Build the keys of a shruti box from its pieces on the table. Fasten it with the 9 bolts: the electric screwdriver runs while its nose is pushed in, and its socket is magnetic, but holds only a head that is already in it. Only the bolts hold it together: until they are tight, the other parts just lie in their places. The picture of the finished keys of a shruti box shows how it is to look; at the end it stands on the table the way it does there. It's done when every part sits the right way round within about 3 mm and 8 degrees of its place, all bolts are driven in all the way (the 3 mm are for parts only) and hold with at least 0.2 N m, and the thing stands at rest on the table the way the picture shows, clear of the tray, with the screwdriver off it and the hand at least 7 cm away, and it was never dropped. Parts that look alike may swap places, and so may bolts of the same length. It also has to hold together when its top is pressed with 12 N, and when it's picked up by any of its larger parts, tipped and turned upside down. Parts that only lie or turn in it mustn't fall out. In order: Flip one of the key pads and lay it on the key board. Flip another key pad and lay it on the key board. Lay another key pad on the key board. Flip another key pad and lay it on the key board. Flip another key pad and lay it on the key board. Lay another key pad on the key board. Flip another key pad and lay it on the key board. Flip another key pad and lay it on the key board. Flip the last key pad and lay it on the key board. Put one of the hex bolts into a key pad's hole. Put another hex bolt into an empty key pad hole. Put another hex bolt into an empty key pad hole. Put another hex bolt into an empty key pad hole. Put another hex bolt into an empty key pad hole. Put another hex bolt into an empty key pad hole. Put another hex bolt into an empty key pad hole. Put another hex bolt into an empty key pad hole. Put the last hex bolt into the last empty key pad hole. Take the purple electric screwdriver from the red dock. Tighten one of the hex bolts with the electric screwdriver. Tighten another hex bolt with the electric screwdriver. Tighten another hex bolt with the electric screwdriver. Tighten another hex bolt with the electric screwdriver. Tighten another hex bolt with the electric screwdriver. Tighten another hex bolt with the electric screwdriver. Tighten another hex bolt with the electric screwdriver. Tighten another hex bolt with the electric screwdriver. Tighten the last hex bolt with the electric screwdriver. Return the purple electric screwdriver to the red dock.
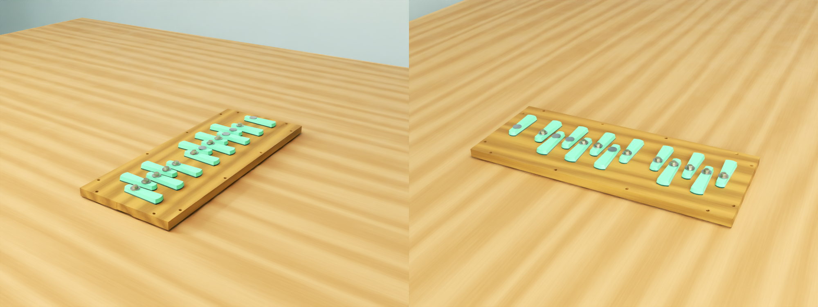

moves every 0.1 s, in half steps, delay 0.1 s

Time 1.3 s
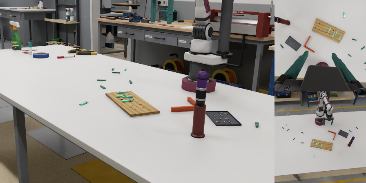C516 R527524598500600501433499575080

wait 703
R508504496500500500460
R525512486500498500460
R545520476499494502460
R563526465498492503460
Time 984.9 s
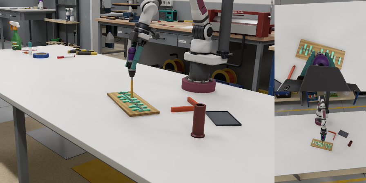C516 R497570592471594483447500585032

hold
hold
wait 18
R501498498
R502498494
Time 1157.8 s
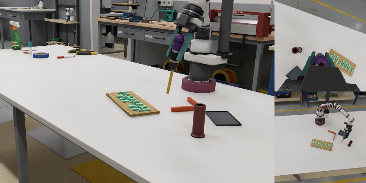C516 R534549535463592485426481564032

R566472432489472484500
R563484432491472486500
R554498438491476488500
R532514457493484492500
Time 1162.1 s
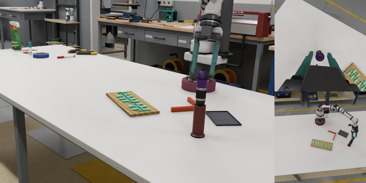C516 R556554513485593467408499540048

R498482499
hold
R500500500
hold
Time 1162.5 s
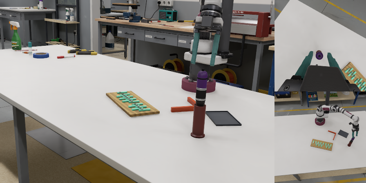C516 R555549513485593467408499540048

hold
hold
hold
hold
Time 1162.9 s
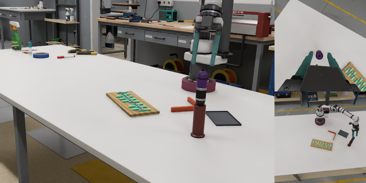C516 R555549513485593467408499540048

hold
hold
hold
hold
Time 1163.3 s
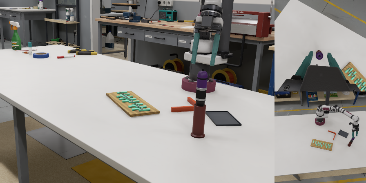C516 R555549513485593467408499540048

done
